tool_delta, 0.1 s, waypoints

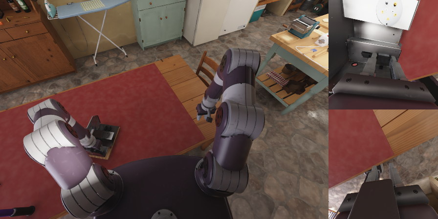R 232 755 423, 0 100 0, 99 0 13, 34. L -424 910 275, 0 100 -2, 99 0 -16, 38. Base. Camera 1760, 0 84 54, 100 0 0

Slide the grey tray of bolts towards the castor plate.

R501499500500501500500 L501501471501502500500 B500499500
